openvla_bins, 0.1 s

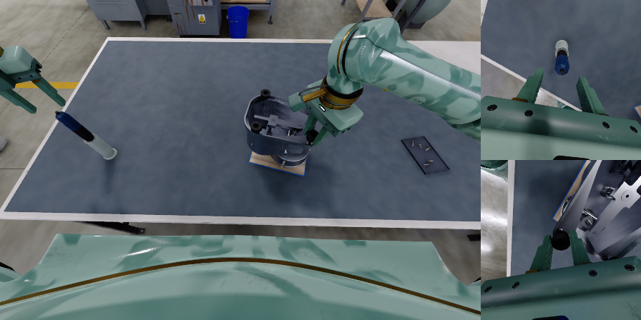R 181 -62 457, 0 47 88, -48 -78 41, 28. L -484 -139 453, -1 47 88, 93 -33 18, 55. Base. Head 1 62. Camera 1354, 0 -46 -89

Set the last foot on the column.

128 129 129 128 128 128 0 128 128 128 128 128 128 129 128 128 128 128 128
